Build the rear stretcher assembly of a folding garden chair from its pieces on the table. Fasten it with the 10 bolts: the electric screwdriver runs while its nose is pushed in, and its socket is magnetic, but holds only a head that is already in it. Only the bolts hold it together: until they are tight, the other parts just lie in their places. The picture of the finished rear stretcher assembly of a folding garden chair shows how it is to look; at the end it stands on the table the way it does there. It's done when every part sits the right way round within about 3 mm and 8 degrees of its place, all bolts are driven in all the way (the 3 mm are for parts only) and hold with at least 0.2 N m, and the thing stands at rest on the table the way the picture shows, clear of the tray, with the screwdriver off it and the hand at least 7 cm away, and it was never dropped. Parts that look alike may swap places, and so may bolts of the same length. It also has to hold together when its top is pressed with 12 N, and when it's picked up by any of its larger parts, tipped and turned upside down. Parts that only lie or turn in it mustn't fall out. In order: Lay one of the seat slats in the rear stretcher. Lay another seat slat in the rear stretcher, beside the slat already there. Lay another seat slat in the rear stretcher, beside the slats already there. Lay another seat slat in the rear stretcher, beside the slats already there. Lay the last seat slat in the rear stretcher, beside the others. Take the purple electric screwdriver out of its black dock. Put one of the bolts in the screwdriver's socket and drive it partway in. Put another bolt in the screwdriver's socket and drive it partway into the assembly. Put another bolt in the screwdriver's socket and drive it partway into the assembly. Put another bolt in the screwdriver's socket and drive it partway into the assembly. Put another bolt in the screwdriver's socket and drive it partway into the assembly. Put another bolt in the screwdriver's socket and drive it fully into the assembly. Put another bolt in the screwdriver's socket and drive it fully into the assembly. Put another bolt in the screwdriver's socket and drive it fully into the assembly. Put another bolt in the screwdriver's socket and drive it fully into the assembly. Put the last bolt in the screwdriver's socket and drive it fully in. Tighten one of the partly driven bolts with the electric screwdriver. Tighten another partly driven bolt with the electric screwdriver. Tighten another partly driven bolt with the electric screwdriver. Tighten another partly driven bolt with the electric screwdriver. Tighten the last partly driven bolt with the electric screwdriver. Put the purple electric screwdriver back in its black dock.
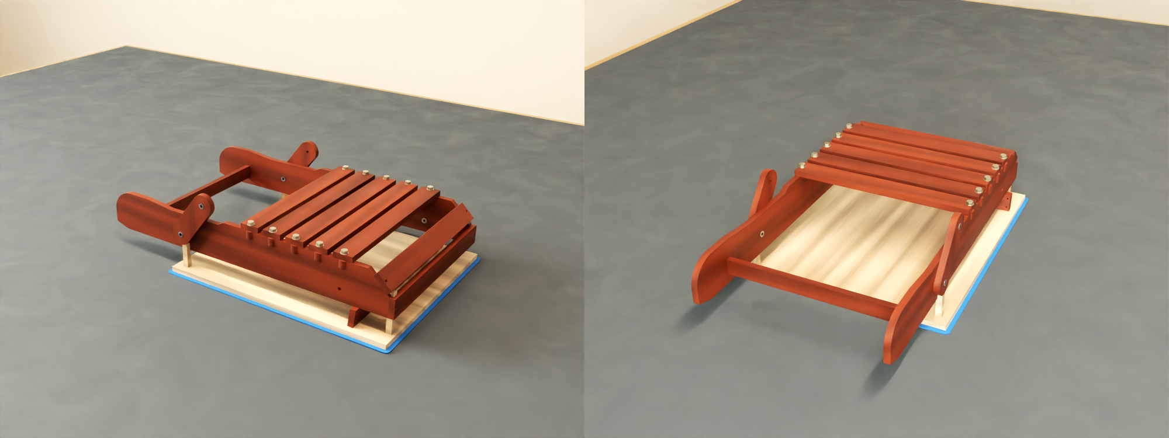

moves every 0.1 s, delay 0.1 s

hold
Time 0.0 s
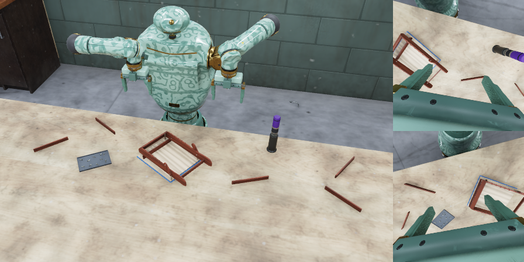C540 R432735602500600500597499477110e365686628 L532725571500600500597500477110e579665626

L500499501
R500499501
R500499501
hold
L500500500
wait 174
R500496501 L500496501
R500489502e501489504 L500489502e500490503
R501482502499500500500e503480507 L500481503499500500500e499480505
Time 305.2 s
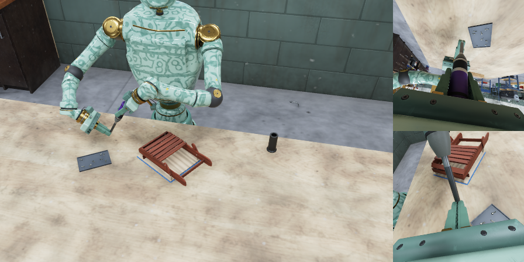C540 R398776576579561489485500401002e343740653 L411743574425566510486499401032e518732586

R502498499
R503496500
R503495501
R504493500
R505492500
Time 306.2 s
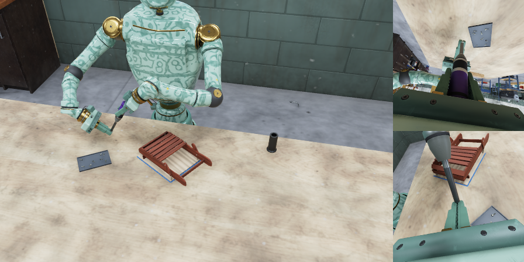C540 R400774575578562489485500401002e343740652 L411742574425566510486499401032e518731586

R500499500
R499500501
R499500501
R500500501
hold
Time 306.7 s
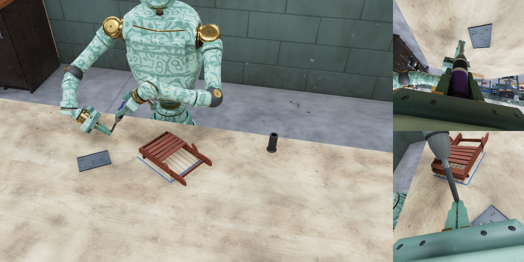C540 R399775576578561488485500401001e343740653 L411743574426566510486499401032e518731586

hold
hold
hold
hold
hold
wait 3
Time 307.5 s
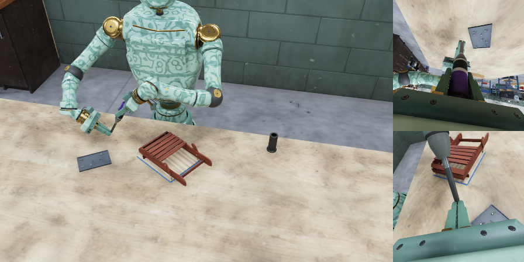C540 R399775576579561488485500401002e343740653 L411743574426566510486499401032e518731586

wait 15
R500499500
R499501501
R499502501
R499503501
R498503501
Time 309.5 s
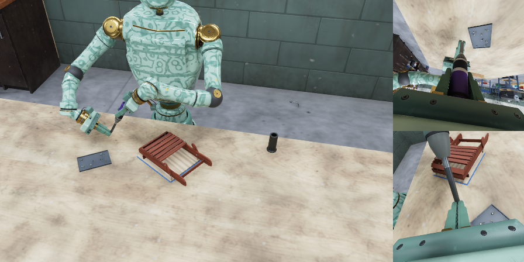C540 R398776576579560488485500401002e343740653 L411743574425566510486499401032e518732586

R498502501
R499502500
R499501500
hold
hold
